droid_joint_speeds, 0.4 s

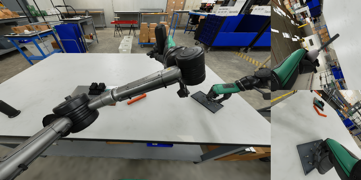R joints 56 57 -26 61 96 -89 -80, 554 -440 11, 0 2 -100, 34 94 2, 0, tips 17 39 106, 19 52 108, 7 44 70, -10 40 62, -22 40 57. L joints 81 -2 -65 99 -18 -102 -9, 584 -53 277, 67 68 -30, -74 66 -15, 0, tips 16 -63 116, 22 -47 118, 5 -32 116, -10 -37 74, -23 -36 72. Torso joints 151. Base. Head 2 29. Camera 200 2 433, 73 2 -69, 3 -100 -1

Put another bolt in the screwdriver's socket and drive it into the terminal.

[0.33, -0.14, -0.09, -0.08, -0.06, -0.31, 0.60, 1.00, 0.000, 0.000, 0.000, 0.000, 0.000, 0.000, 0.000, 0.000, 0.000, 0.000, 0.000, 0.000, 0.000, 0.000, 0.000, 0.00, 0.00, 0.00, 0.00, 0.00, 0.00, 0.00, 0.99, 0.000, 0.000, 0.000, 0.000, 0.000, 0.000, 0.000, 0.000, 0.000, 0.000, 0.000, 0.000, 0.000, 0.000, 0.000, 0.000, 0.000, 0.000, 0.000, 0.00, 0.00]
